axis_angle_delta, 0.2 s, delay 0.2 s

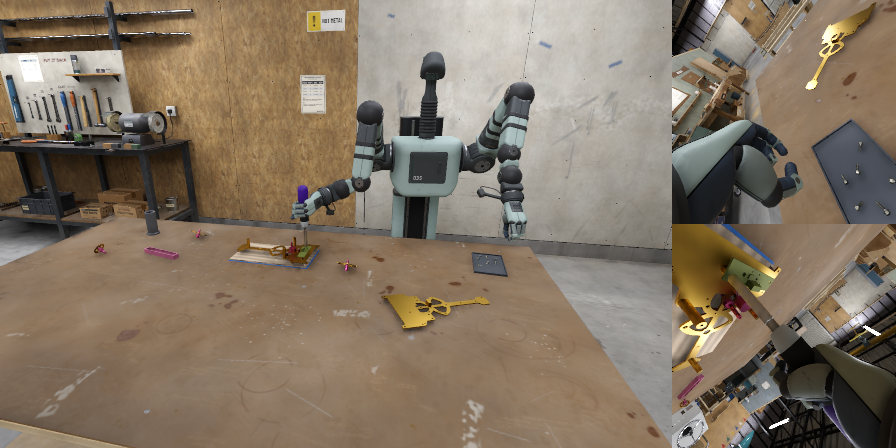R 436 -502 156, -1 -99 -15, 99 1 -16, 0, tips 30 54 86, 16 31 58, 4 30 58, -8 27 54. L 508 189 99, 1 0 -100, -100 0 -1, 6, tips 15 -26 91, 15 -53 92, 5 -36 62, -9 -34 55. Base. Camera 1568 -277 526, -94 -6 -34, -6 100 0

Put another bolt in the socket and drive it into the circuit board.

right position: 0.0 0.0 1.3; rotation: 0.94 0.34 0.03 0.1; thumb: -0.1 0.2 -0.1; index: 0.1 0.8 -1.1; middle: 0.0 0.7 -1.0; ring: -0.1 1.1 -1.0
left position: 0.1 -0.1 0.0; gripper: 0.5; thumb: 0.0 0.0 0.0; index: 0.0 0.0 0.0; middle: 0.0 0.0 0.0; ring: 0.0 0.0 0.0
base: 0.0 0.0 0.0
